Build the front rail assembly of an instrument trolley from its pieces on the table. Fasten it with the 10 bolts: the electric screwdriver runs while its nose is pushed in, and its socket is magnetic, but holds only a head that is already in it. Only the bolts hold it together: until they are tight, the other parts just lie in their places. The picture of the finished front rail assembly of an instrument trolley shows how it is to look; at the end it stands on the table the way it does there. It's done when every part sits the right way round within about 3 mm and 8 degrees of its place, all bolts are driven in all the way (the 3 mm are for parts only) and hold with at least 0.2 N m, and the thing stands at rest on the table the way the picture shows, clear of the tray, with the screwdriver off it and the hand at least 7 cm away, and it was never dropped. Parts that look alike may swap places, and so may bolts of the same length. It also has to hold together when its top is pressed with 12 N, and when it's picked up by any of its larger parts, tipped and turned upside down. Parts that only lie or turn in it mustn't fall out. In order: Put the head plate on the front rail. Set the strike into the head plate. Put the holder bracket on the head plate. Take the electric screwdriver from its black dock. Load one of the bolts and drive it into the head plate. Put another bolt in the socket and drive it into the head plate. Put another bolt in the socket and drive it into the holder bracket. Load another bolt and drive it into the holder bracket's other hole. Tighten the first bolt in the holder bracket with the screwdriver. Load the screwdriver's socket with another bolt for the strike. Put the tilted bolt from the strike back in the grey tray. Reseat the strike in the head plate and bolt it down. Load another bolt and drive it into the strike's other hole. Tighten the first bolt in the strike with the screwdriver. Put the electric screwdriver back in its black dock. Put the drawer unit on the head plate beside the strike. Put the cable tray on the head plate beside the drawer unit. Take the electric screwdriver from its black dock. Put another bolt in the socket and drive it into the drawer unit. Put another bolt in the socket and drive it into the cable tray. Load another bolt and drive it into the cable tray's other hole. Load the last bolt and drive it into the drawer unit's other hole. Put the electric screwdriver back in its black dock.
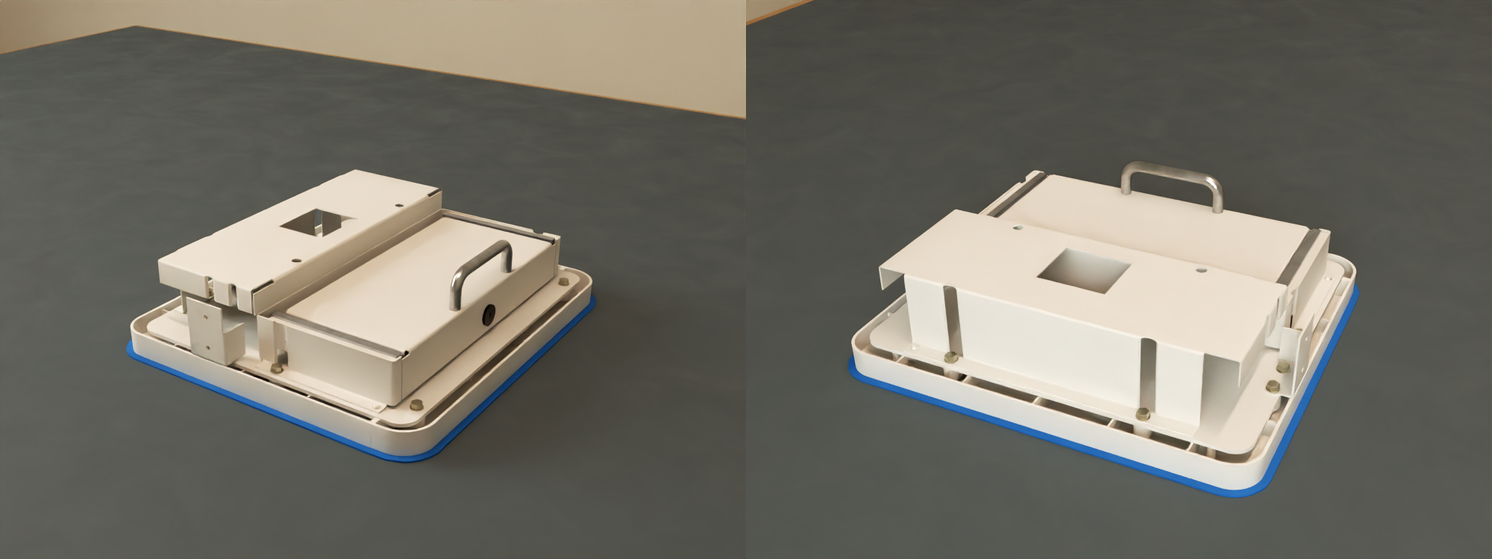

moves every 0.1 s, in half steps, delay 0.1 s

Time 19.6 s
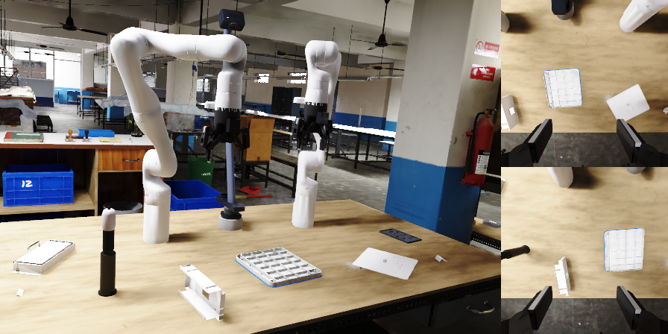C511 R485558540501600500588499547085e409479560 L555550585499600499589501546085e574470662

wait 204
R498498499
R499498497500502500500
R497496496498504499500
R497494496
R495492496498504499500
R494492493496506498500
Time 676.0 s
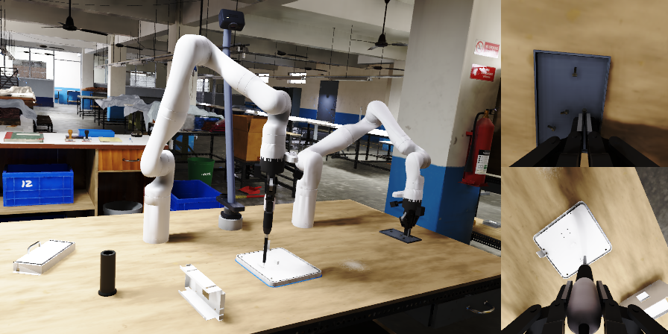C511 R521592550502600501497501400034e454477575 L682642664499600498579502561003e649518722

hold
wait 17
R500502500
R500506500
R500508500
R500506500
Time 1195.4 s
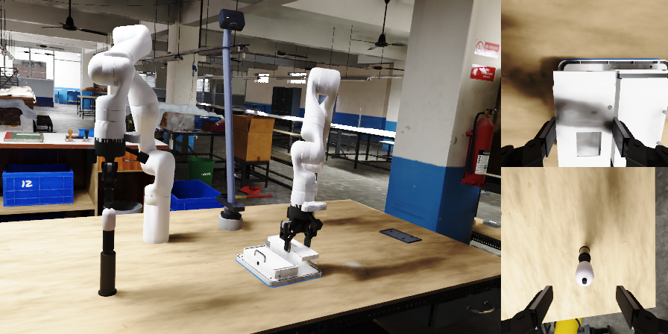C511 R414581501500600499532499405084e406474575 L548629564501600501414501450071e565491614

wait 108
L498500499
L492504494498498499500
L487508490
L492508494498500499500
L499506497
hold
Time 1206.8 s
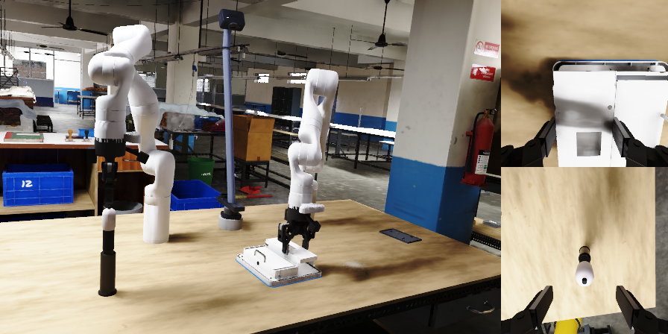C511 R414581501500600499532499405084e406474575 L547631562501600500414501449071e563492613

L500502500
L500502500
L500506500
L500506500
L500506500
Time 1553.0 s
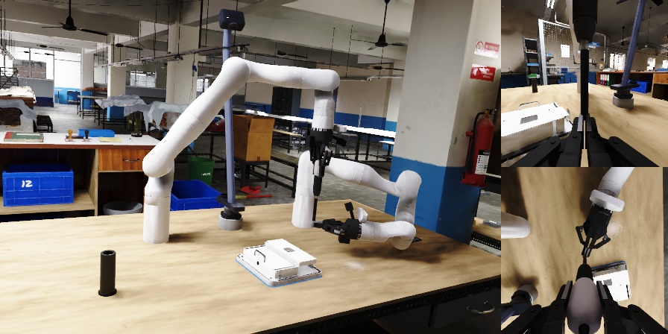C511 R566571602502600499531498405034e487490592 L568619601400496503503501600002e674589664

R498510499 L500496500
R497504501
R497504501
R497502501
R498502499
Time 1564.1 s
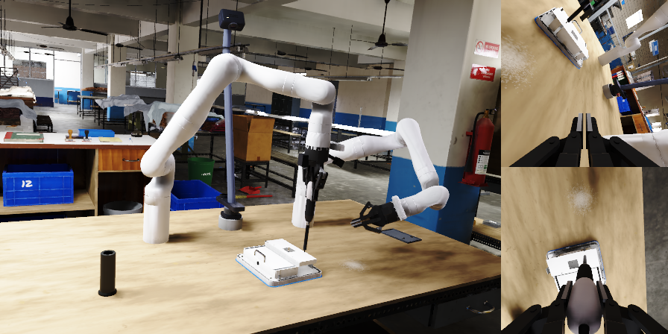C511 R555582559499600500531500405034e479489573 L610620615409542500462418543005e667534668

L546500524542476478500
L546500524541476480500
L544500523541474480500
L545500526541472480500
L544498528538470480500e468454502
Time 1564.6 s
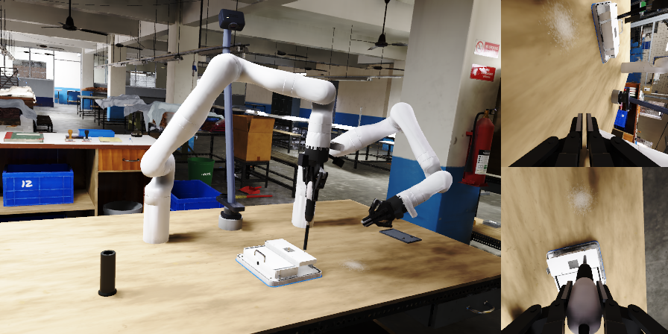C511 R555582559499600500531500405034e479489573 L621620621418558500442418503005e659517668

L546500529536470480505
L546500529536468480505
L545500526534466479505
L544500528532464480504
L544500528532464480497
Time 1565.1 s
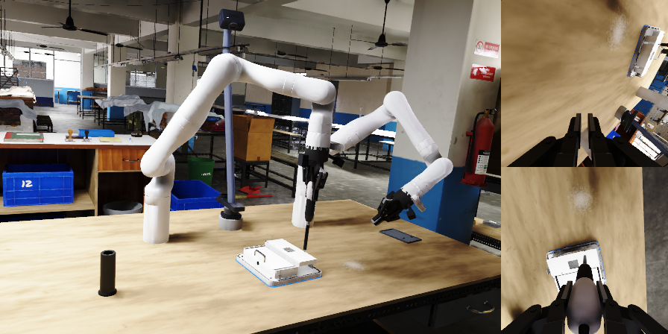C511 R555582559499600500531500405034e479489573 L633619629431572499435437458010e650506667

L546500529532462480500
L544498528529462481500
L545498530527460480500
L544498530525460481500
L544498530525458481500
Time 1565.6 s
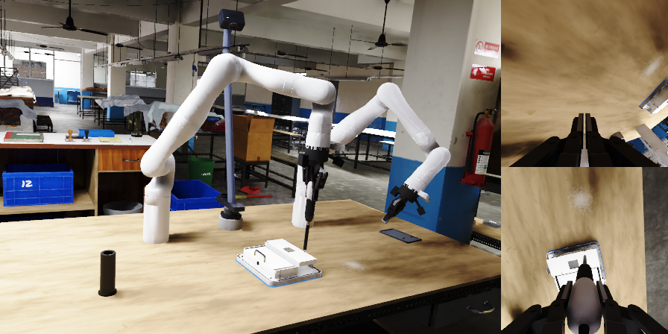C511 R555582559499600500531500405034e479489573 L645619636445584499448464422003e642497666

L544498530523456480495
L544498530520456481500
L544498532520456481500
L544498532518456480500
L543500531516454481500
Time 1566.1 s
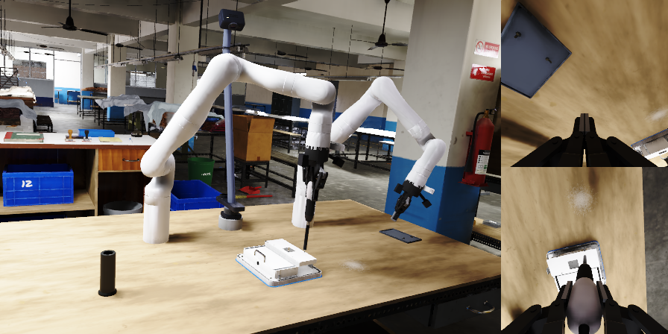C511 R555582559499600500531500405034e479489573 L658619645463593498484491402000e634491666

L542504533513452482500
L541512531510454483500
L536530531510458483500
L528550525509468486500
L514556513503482493500
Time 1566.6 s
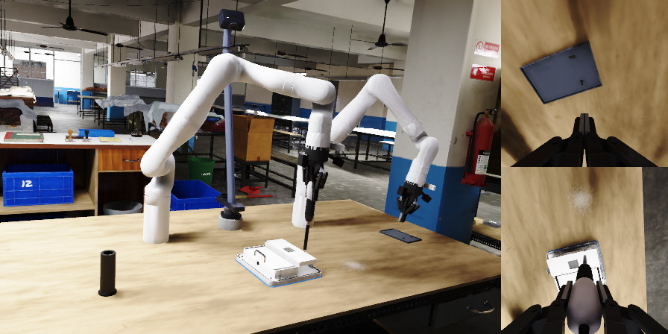C511 R555582559499600500531500405034e479489573 L668624653480598496525501403000e630488665

L505550504
L500528500501500498500
hold
hold
hold
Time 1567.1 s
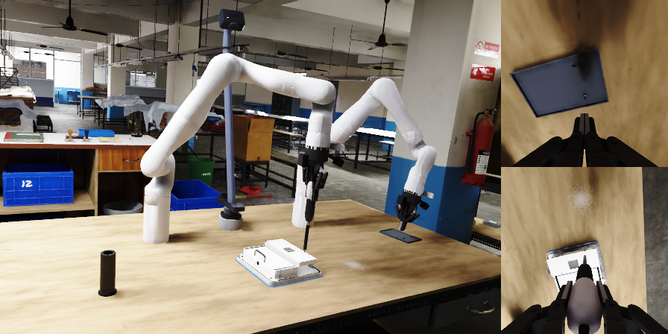C511 R555582559499600500531500405034e479489573 L670632654482598496530502405000e635492664

L500500500
hold
hold
hold
hold
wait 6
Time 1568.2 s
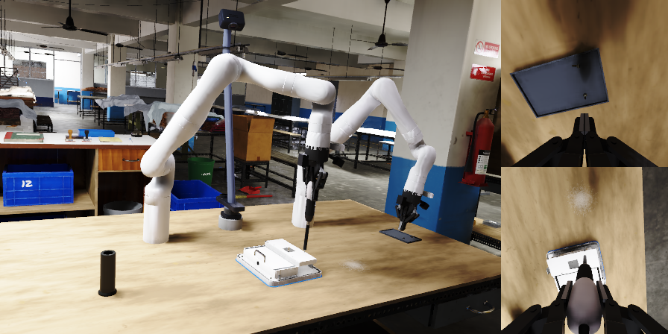C511 R555582559499600500531500405034e479489573 L670632654482598496530502405000e635492664

hold
hold
hold
hold
hold
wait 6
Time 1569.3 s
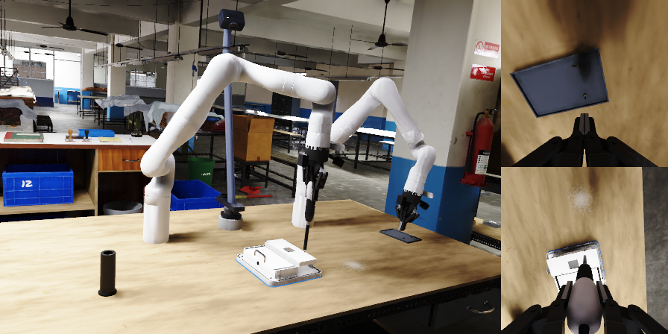C511 R555582559499600500531500405034e479489573 L670632654482598496530502405000e635492664

hold
hold
hold
hold
hold
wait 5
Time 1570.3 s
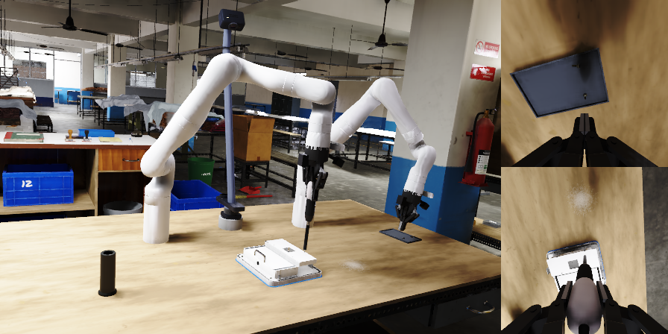C511 R555582559499600500531500405034e479489573 L670632654482598496530502405000e635492664

hold
hold
hold
hold
hold
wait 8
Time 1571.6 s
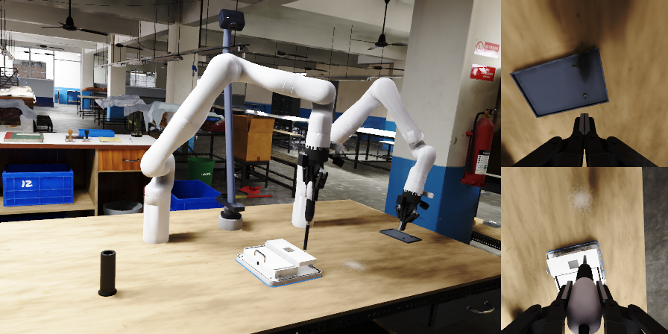C511 R555582559499600500531500405034e479489573 L670632654482598496530502405000e635492664

hold
hold
hold
hold
hold
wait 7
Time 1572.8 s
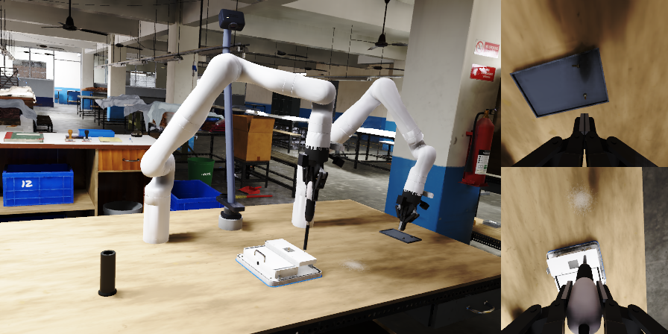C511 R555582559499600500531500405034e479489573 L670632654482598496530502405000e635492664

hold
hold
hold
hold
hold
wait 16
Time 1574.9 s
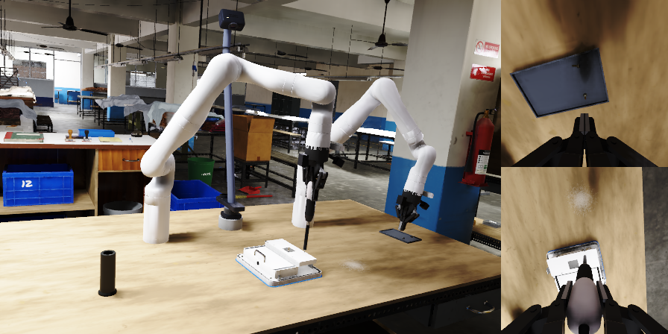C511 R555582559499600500531500405034e479489573 L670632654482598496530502405000e635492664

hold
hold
hold
hold
hold
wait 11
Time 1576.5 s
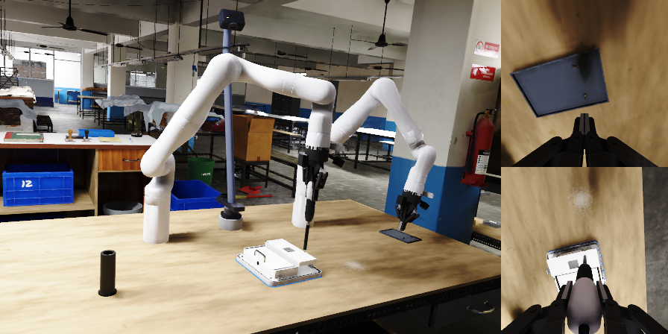C511 R555582559499600500531500405034e479489573 L670632654482598496530502405000e635492664

hold
hold
hold
hold
hold
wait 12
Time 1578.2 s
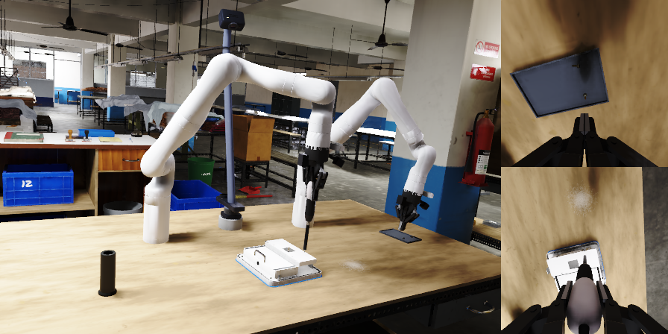C511 R555582559499600500531500405034e479489573 L670632654482598496530502405000e635492664

hold
hold
hold
hold
hold
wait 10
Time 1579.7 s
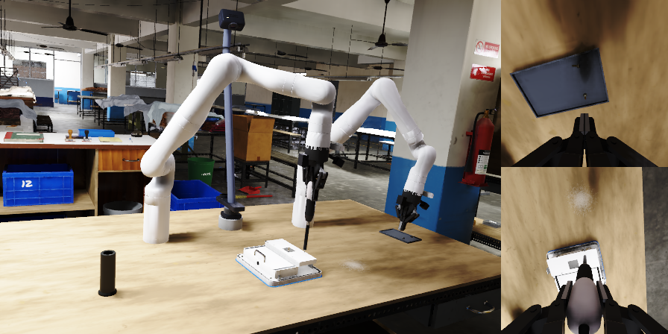C511 R555582559499600500531500405034e479489573 L670632654482598496530502405000e635492664

hold
hold
hold
hold
hold
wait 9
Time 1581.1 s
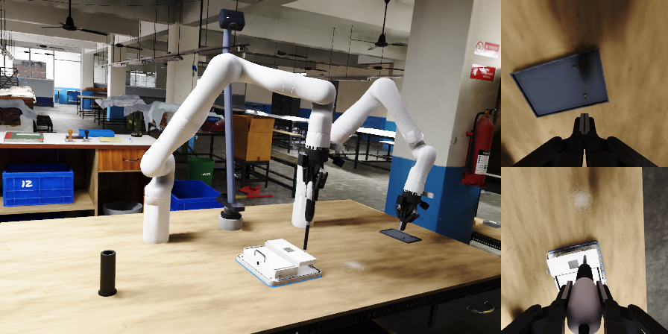C511 R555582559499600500531500405034e479489573 L670632654482598496530502405000e635492664

hold
hold
hold
hold
hold
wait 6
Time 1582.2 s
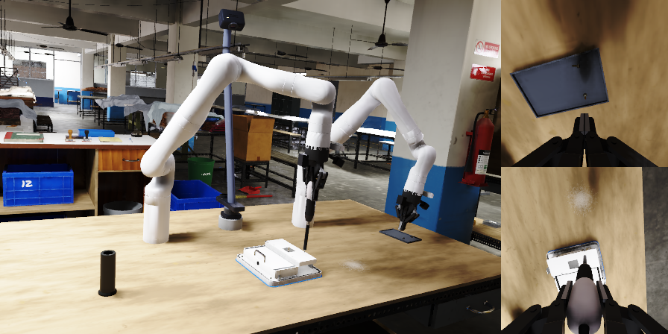C511 R555582559499600500531500405034e479489573 L670632654482598496530502405000e635492664

hold
hold
hold
hold
hold
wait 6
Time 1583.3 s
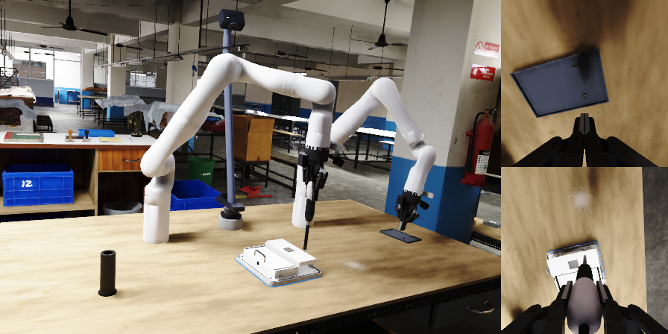C511 R555582559499600500531500405034e479489573 L670632654482598496530502405000e635492664

hold
hold
hold
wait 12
R502498501 L500502500
R514498507 L498510499500496500500
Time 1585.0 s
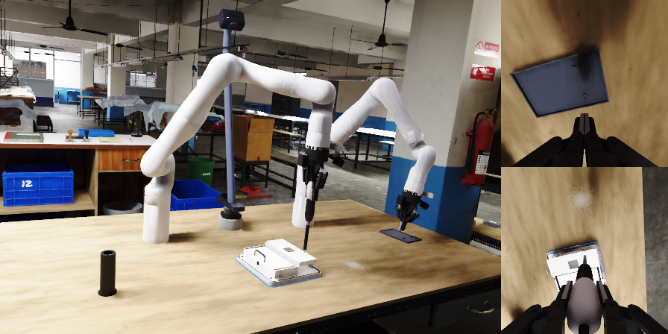C511 R555582559499600500531500405034e479489573 L670632654482598496530502405000e635492664

R526500515 L498520499500494500500
R527500517 L498526499500494500500
R522498510 L501526498500494500500
L500524500
R504500502 L500520500500498500500
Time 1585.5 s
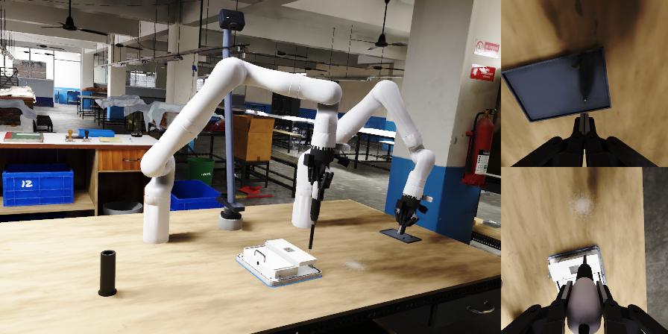C511 R560582561499600500531500405034e484492574 L669637653482598496534502406000e638494663

R500504500 L498514499
R500512500 L503510499
R500522500 L510506502
R500528500 L517502506
R498530499 L518498509
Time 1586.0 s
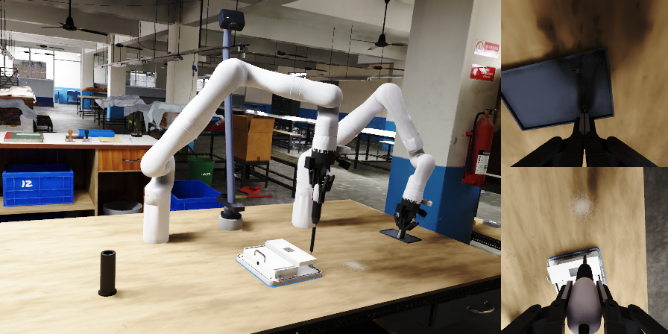C511 R560585562499600500531500405034e485493573 L670641653482598495535502406000e640497663

R496528498 L516498508500500500514
R496522498 L509486504503500495506
R496512498 L500474500504500487509
R498504499 L497468496507500477500
L496472498509500476500
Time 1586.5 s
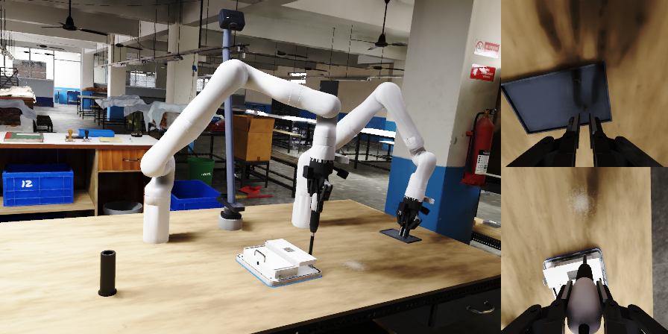C511 R560592561499600500531500405034e485494573 L673638655486599497535502406006e638495662

L496484498508500484500
hold
L499500502
hold
hold
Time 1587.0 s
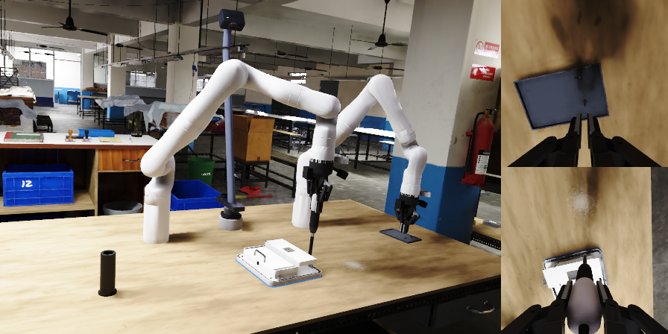C511 R560592561499600500531500405034e485494573 L673634655498600501536502407008e630489659

hold
hold
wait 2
Le498500490
hold
hold
